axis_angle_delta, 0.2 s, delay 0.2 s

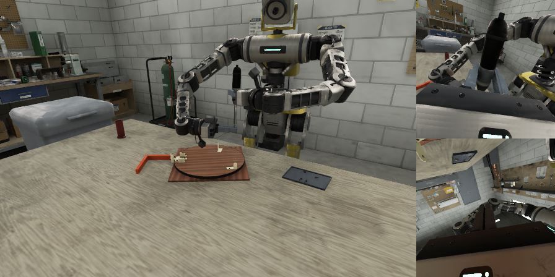R 447 -39 153, -32 95 -4, -95 -32 0, 2. L 439 -38 298, -56 -83 0, -83 56 -3, 30. Base. Camera 1280 328 481, -80 -47 -37, -49 87 -4

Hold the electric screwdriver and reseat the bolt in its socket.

right position: 0.0 -0.1 0.9; gripper: 0.0
left position: 0.0 0.0 0.1; gripper: 2.1
base: 0.0 0.0 0.0
